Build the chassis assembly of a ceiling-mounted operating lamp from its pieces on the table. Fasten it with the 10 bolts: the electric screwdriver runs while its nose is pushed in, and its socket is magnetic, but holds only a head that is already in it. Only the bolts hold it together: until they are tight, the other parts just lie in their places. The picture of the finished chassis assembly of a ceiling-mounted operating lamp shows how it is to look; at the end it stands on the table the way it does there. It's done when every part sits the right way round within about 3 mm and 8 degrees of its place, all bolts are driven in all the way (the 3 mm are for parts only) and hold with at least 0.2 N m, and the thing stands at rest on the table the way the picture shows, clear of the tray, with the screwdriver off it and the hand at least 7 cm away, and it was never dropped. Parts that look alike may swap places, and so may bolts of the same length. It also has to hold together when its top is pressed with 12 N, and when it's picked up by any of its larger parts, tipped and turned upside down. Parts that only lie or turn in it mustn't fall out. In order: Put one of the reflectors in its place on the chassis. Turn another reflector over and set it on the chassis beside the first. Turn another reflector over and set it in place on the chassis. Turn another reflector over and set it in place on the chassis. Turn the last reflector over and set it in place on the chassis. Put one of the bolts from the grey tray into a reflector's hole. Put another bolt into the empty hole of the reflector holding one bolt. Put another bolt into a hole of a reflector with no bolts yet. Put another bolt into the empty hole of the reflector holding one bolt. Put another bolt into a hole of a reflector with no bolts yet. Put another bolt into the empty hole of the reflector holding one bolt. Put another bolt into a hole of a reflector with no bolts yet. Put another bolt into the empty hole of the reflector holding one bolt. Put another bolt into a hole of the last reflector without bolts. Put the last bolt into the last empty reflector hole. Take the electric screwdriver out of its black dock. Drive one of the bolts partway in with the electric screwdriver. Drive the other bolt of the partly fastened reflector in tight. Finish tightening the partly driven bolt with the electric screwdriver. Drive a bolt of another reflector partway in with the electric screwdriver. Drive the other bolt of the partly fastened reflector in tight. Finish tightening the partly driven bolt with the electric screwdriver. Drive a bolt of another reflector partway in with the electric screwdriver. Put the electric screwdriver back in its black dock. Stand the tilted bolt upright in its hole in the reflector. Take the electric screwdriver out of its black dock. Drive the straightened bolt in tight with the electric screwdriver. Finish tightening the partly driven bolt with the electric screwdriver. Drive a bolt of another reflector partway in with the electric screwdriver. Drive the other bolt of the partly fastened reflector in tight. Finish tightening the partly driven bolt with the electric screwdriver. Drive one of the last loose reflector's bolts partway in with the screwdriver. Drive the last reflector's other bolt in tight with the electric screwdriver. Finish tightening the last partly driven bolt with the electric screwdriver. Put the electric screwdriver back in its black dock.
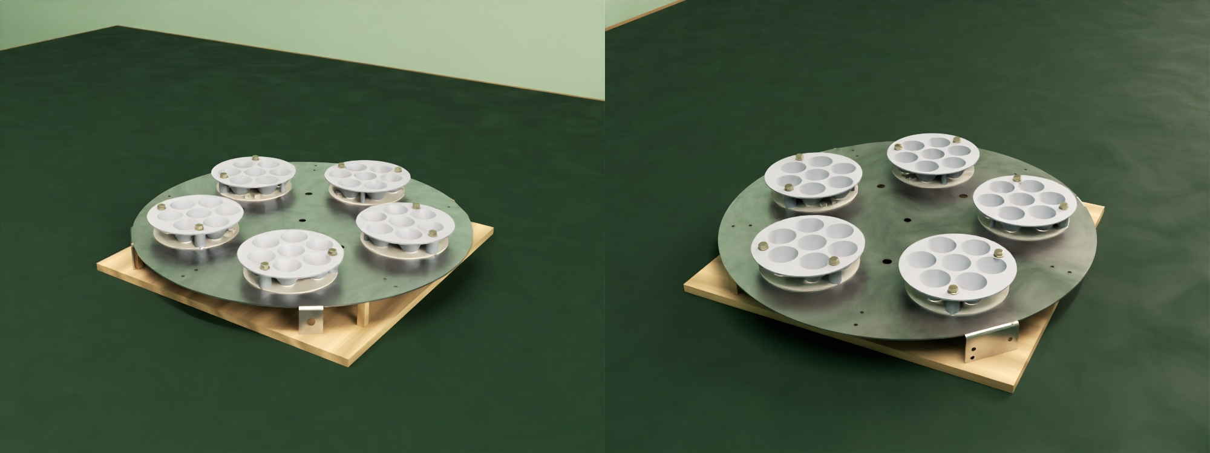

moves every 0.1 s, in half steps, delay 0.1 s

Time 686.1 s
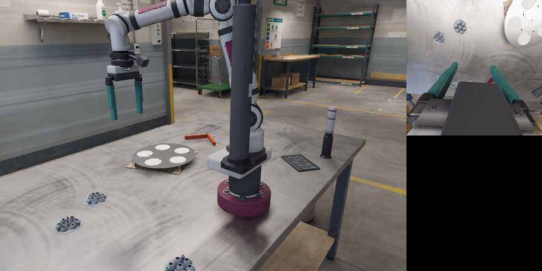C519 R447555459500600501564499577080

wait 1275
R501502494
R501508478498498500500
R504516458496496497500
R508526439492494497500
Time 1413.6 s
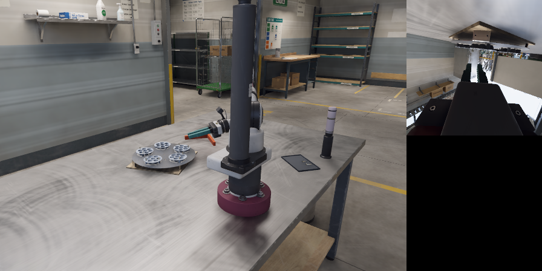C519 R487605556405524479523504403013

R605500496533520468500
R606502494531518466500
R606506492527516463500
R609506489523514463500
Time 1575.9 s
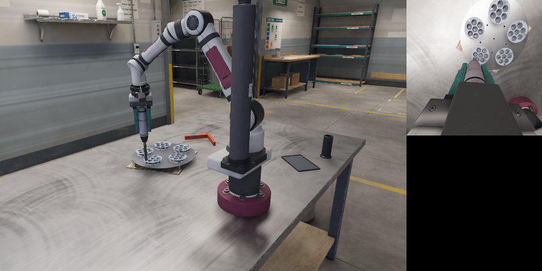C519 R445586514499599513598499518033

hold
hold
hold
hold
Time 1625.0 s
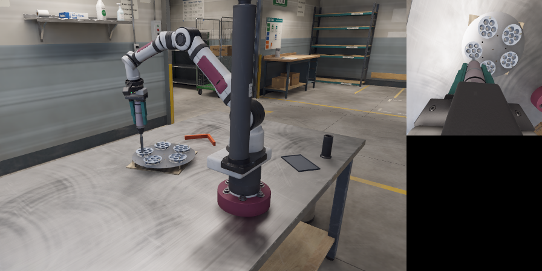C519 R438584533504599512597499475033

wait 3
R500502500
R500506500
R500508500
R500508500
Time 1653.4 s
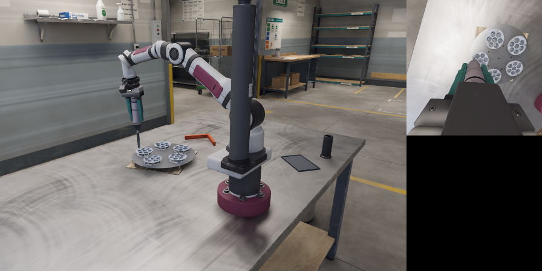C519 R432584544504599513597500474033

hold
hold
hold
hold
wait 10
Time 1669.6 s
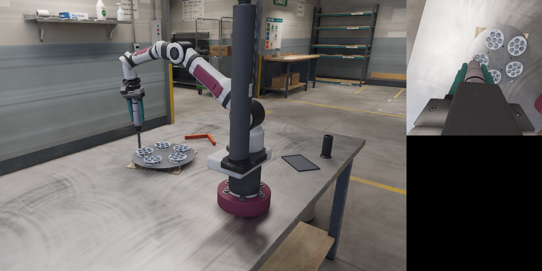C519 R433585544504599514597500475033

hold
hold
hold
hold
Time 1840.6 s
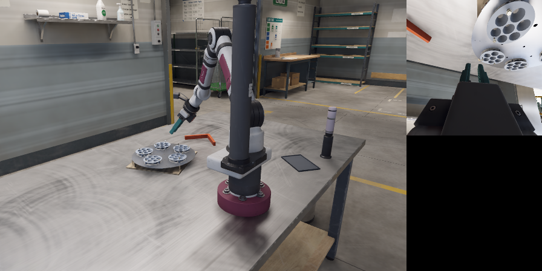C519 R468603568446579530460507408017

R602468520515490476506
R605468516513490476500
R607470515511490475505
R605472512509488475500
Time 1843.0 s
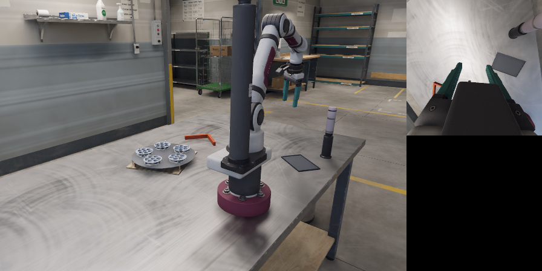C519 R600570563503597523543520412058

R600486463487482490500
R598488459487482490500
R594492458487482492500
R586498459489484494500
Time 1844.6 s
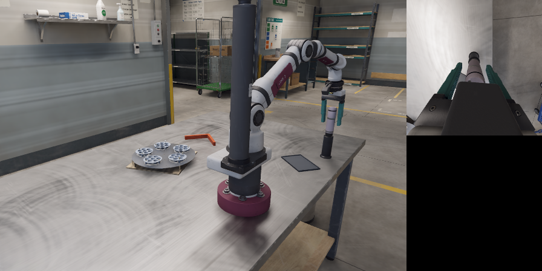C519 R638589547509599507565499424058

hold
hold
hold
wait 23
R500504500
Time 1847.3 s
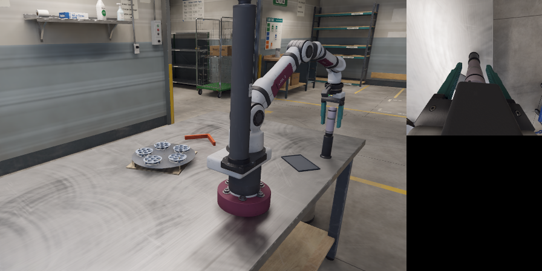C519 R638591547509599507565499424058

R498512498
R498516498
R500514500500500500460
R500508500500500500460
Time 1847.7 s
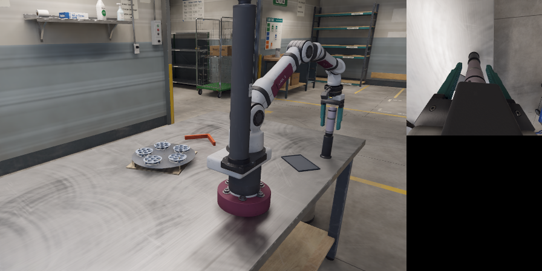C519 R638593547509599507565499424058

R500502500500500498460
R500500500500500498460
R500500500500500500467
hold
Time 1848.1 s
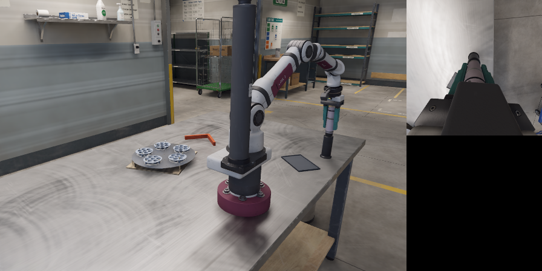C519 R638594547510599507565499424033

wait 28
R500490500
R500476500
R500458500
R500446500
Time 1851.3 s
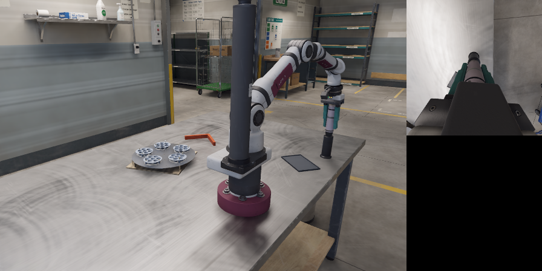C519 R638592547510599507565499424033

R500436500
R500432500
R500432502
R498432502
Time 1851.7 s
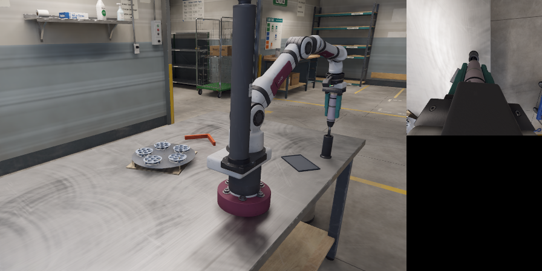C519 R638579547510599507565499424033

R487438506500498500500
R474448515500496500500
R454462524500492500500
R435474534500488500500
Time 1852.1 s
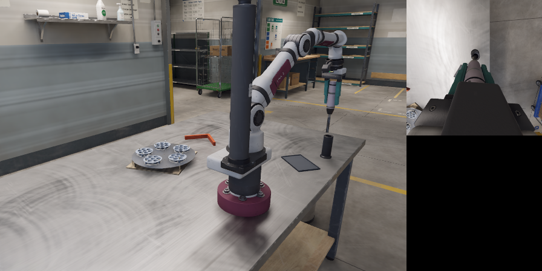C519 R635566548510599507566499425033

R420486540500488502500
R410492540500488502500
R404496539500486502500
R404496539500484502500
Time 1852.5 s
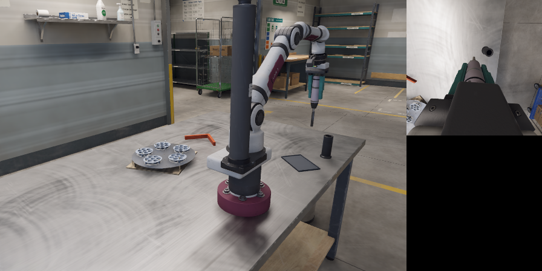C519 R619563556509599508572499431033

R402498537500486502500
R403500533502486502500
R401500531502486502500
R401500529500486502500
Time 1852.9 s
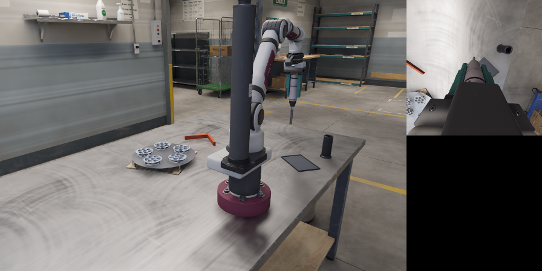C519 R598563564508599509579499439033

R399502527500486502500
R400502525500486502500
R400502523500486502500
R398502522500486502500
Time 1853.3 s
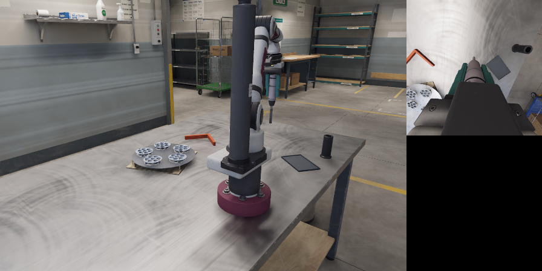C519 R576563569507599510585499447033

R399504519500486500500
R397506516500486500500
R397506514500486502500
R397506512500486502500
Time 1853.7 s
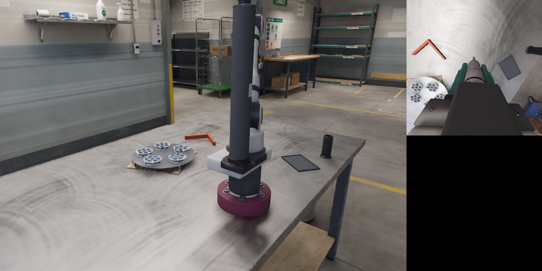C519 R555564573507599510590498456033

R398506508502486502500
R398506506502486502500
R397506504500486502500
R397508504500486502500
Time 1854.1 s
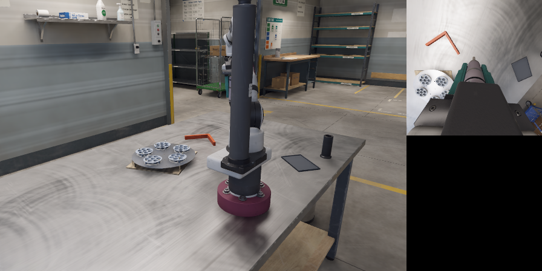C519 R533566575506599511594499466033

R397510500500486502500
R395510498500486502500
R398510496500486502500
R398510494500486502500
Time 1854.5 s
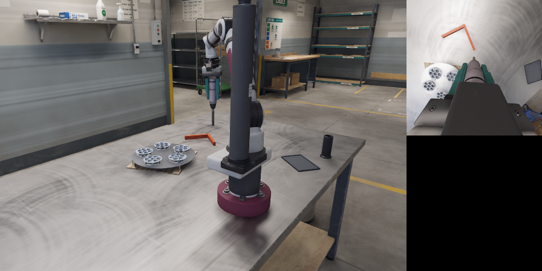C519 R510568575504599511597498476033

R398510490500486502500
R397510488502486502500
R397514486502486502500
R399516484500486502500
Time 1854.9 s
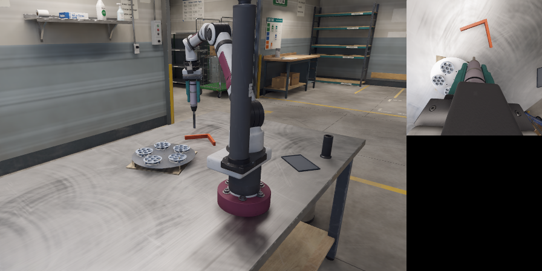C519 R488570573503599512599499486033

R401516483500486502500
R405518483502486502500
R418522483502488502500
R435526485500492502500
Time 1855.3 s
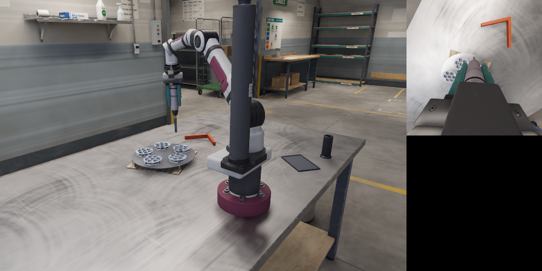C519 R467574569502599512600499496033

R459524490500494502500
R478520497
R492512499
hold
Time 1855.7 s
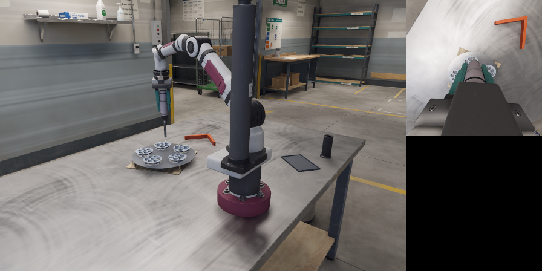C519 R457580566500599512600499501033

hold
hold
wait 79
R500498500500504500500
R500498500500514500500
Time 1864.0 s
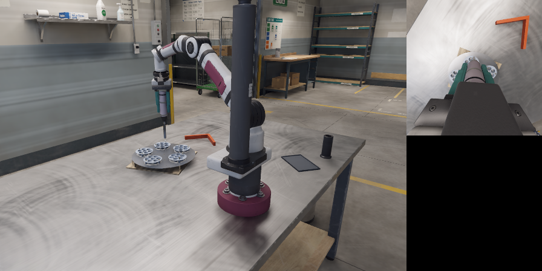C519 R457580566500599512600500501033

R500500500500524500500
R502500500498526498500
R502498500498522498500
R500498500500512500500
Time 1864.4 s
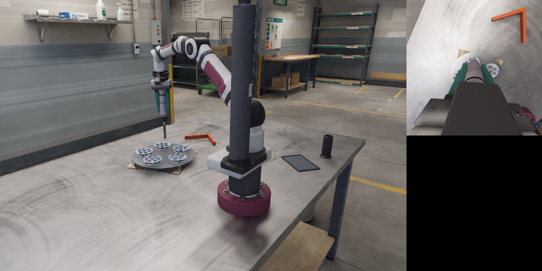C519 R458580566503599512599499486033

hold
hold
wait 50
R500500498
R499502494
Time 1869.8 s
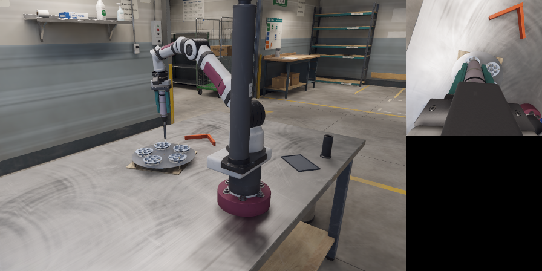C519 R457580566503599512598499481033

R499504492
R501506494
R500508498
R500508500
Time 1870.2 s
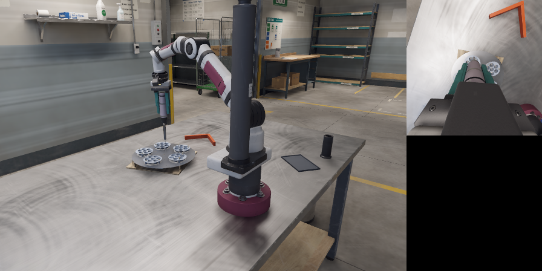C519 R457581565503599512598499481033

R500506500
hold
hold
hold
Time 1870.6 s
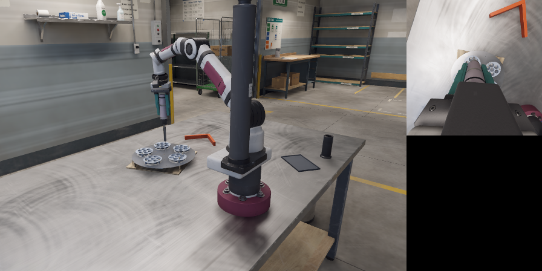C519 R457583565503599512598499481033

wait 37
R498498502
hold
hold
R500498502
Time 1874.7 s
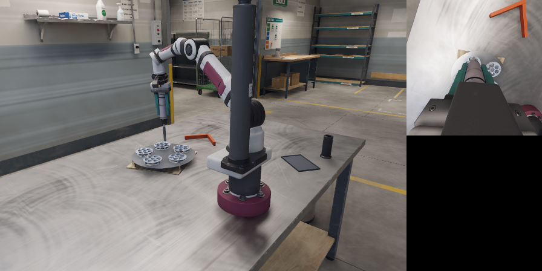C519 R457583566503599512598499481033

hold
hold
R498498500
hold
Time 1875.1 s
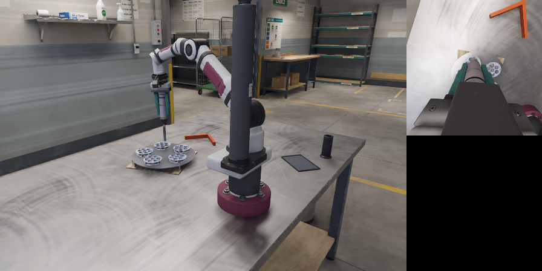C519 R457583566503599512598499481033

hold
hold
hold
hold
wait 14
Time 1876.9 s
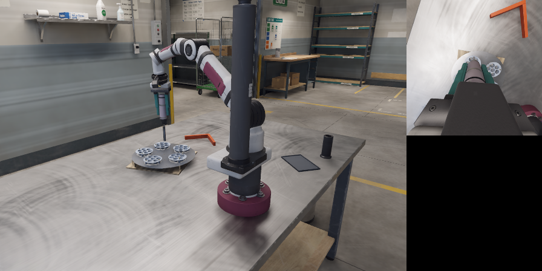C519 R457583566503599512598499481033

hold
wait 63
R500500500
R500502500
hold
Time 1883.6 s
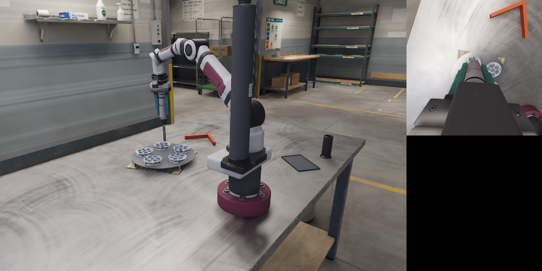C519 R457583566503599512598499481033

hold
hold
hold
hold
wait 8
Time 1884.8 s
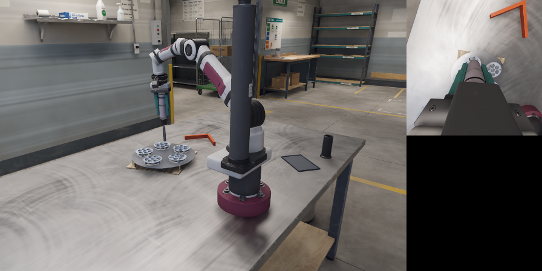C519 R457583566503599512598499481033

hold
hold
hold
hold
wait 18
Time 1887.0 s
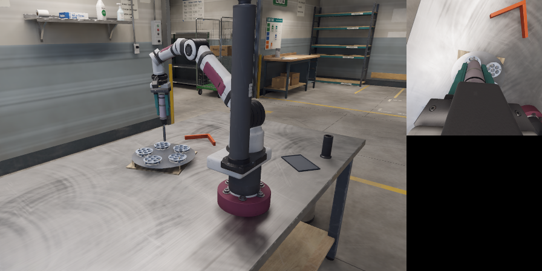C519 R457583566503599512598499481033

hold
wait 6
R500504500
R500506500
R500508500
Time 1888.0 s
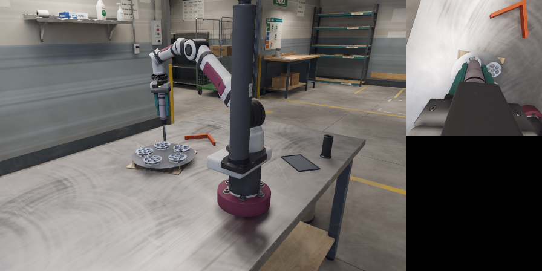C519 R457583566503599512598499481033

R500510500
hold
hold
hold
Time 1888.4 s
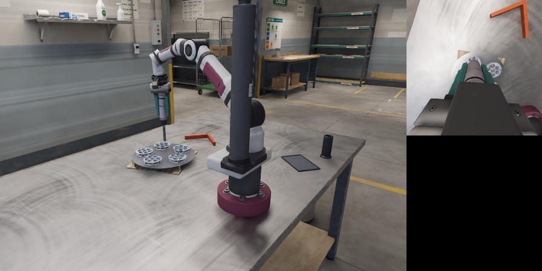C519 R457584566503599512598499481033

R500508500
hold
hold
hold
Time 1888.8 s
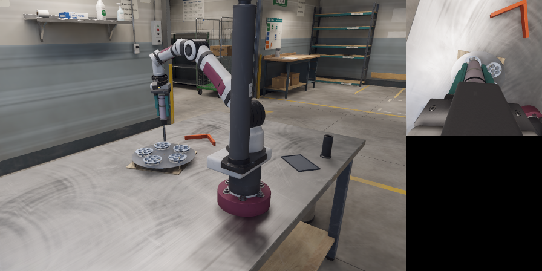C519 R457584566503599512598499481033

hold
hold
R500508500
hold
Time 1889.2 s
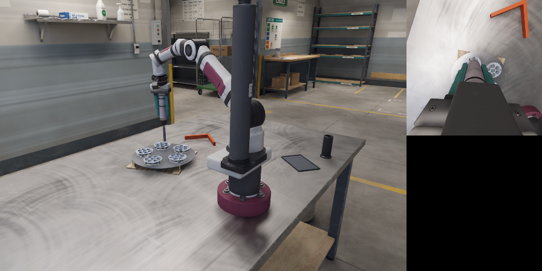C519 R457584566503599512598499481033

hold
hold
hold
hold
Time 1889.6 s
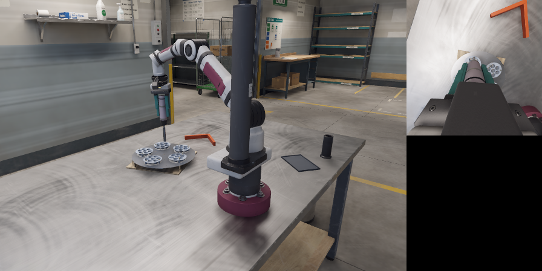C519 R457585566503599512598499481033

hold
R500508500
hold
hold
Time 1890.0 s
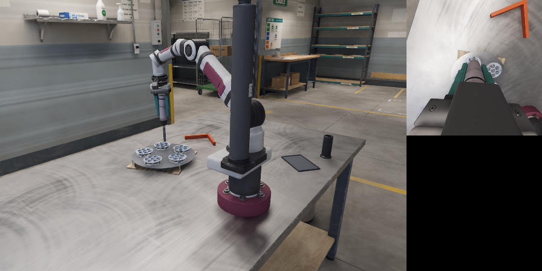C519 R457585566503599512598499481033

hold
hold
hold
hold
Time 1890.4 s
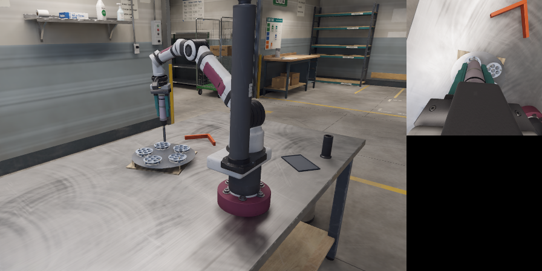C519 R457585566503599512598499481033

hold
R500508500
hold
hold
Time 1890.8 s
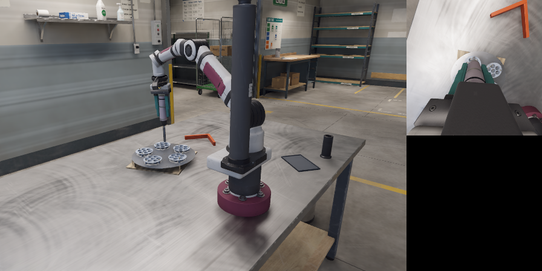C519 R457585566503599512598499481033

hold
hold
hold
hold
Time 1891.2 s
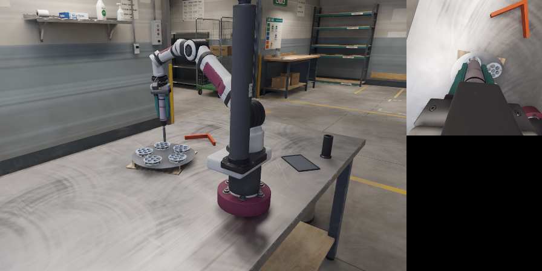C519 R457585566503599512598499481033

R500508500
hold
hold
hold
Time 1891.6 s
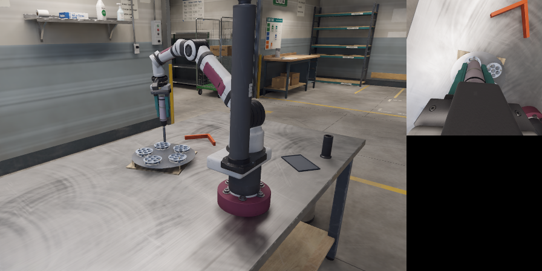C519 R457585566503599512598499481033

hold
hold
hold
hold
